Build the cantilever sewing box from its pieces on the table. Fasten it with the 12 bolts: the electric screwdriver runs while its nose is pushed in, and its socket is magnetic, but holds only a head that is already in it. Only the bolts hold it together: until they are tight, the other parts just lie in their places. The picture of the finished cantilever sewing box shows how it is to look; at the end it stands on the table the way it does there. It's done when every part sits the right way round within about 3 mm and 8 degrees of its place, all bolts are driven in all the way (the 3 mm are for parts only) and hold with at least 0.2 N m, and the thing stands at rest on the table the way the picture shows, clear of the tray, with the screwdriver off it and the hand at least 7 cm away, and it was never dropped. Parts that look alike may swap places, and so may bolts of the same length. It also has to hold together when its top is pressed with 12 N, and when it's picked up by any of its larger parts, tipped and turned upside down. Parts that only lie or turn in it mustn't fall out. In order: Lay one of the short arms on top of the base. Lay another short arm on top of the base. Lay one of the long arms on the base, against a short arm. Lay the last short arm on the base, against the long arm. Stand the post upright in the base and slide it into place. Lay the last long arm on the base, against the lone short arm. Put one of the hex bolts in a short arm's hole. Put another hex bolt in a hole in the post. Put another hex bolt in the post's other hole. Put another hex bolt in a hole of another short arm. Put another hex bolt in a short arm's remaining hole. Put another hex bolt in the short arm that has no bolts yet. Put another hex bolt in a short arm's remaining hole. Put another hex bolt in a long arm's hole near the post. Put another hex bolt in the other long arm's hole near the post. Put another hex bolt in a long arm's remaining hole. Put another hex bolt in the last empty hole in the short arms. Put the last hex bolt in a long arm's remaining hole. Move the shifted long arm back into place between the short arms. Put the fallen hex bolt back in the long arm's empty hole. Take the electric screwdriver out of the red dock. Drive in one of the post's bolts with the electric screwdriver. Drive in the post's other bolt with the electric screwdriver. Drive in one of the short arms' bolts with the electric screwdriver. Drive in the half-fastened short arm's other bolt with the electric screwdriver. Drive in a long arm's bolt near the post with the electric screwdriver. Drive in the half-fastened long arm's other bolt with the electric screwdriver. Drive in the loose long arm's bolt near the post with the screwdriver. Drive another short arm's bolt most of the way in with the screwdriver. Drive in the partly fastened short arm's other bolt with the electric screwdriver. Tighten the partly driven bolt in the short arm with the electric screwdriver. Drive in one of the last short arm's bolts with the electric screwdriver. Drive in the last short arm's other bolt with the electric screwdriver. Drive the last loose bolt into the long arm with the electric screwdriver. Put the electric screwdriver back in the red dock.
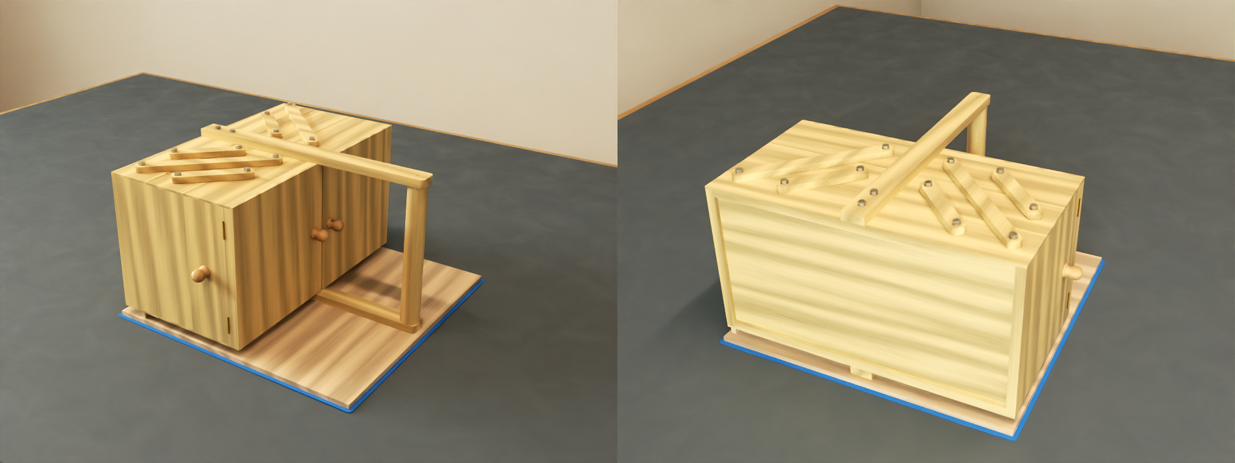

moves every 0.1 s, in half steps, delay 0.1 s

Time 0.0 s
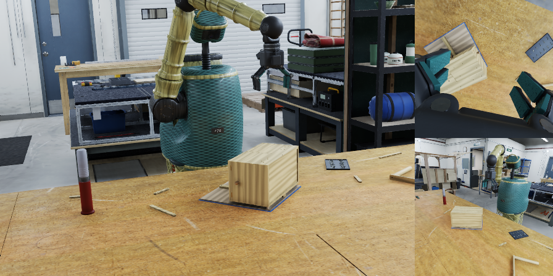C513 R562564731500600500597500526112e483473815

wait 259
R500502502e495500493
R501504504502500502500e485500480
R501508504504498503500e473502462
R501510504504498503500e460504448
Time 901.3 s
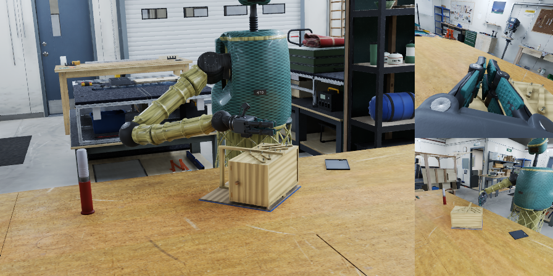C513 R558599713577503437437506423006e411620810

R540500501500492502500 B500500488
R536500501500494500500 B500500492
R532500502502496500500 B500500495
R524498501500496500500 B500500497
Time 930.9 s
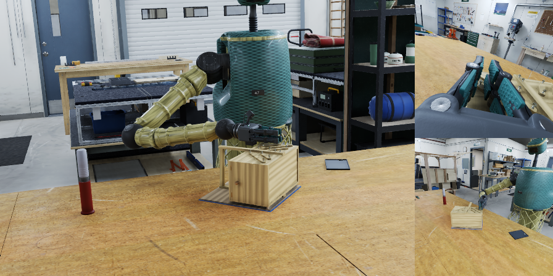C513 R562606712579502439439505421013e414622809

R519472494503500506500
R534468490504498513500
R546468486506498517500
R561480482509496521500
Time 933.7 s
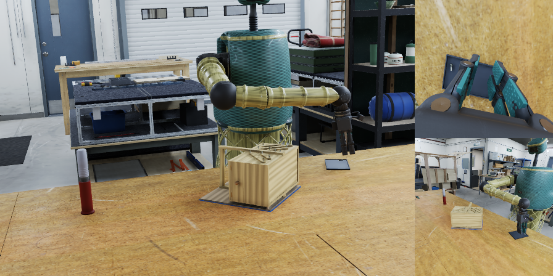C513 R645637765515599502479505402027e518571747

R515526567510494513500e549520511
R512522548507496509500
R508518533505496505500
R504514517504498503500
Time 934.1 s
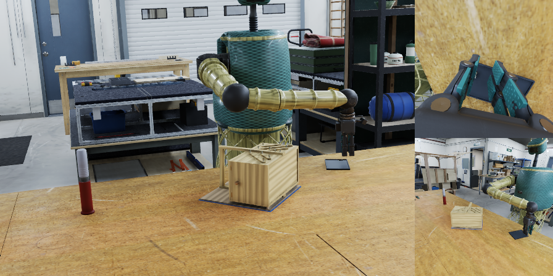C513 R649642780505599510483510402027e529574749

R501512508
hold
R500502500
hold
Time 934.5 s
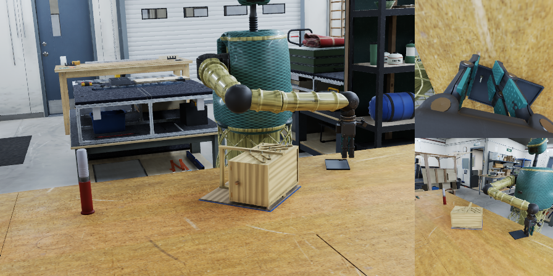C513 R649645782504599511483512402027e530575749

hold
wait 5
Re502490498
Re507460495
Re513434494
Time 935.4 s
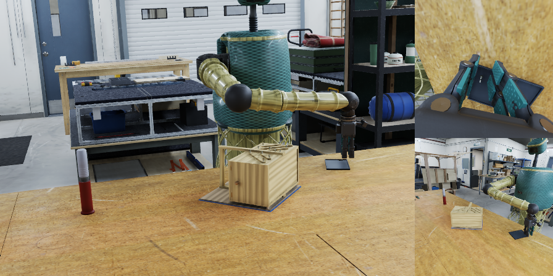C513 R649645782504599511483512402027e530574749

Re515424496
Re516426500
R500498500e518426502
Re520428505
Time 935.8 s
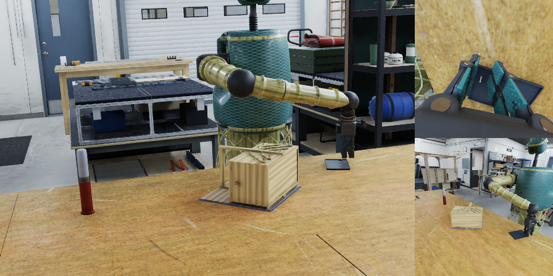C513 R649644782504599511483512402027e533560748

Re521432507
Re521430509
Re524432513
Re526434518
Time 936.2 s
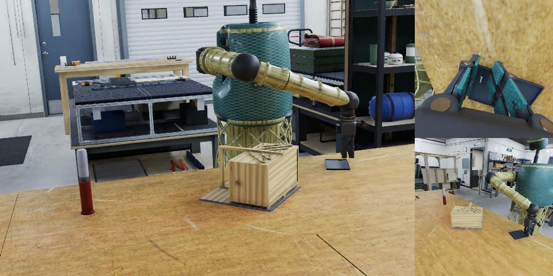C513 R649645782504599511484512402027e538544750

Re525436523
Re525434525
Re519454521
hold
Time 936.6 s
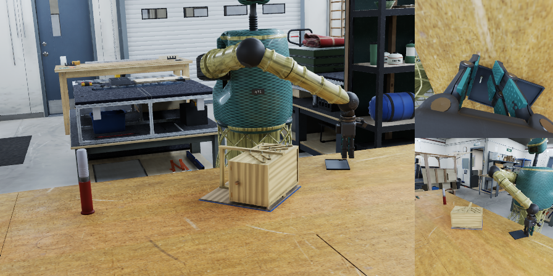C513 R649645782504599511484511402027e544530753

hold
hold
hold
hold
hold
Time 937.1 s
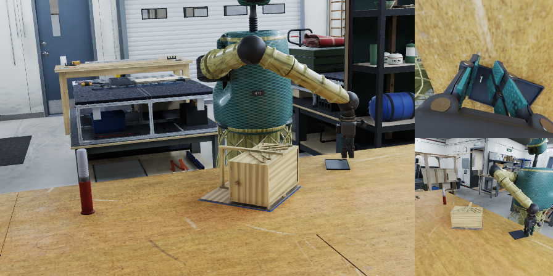C513 R649645782504599511484512402027e545528755

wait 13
R500500500500500500495
R500502500
R500506500500502500484
R500508500e499510496
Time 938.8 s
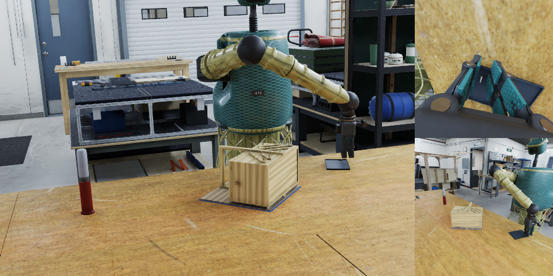C513 R649645782504599511484512402022e545528755

R500510500500502500500e495522493
R498510500e491528491
R498512500500502500500e489530490
R498510500
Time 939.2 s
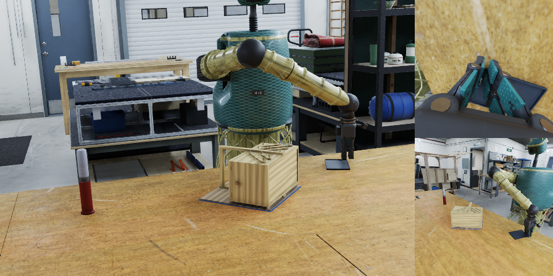C513 R649647782504599511482512402010e544532753

R498512500e498514498
R500508500
R500506500
R500504500
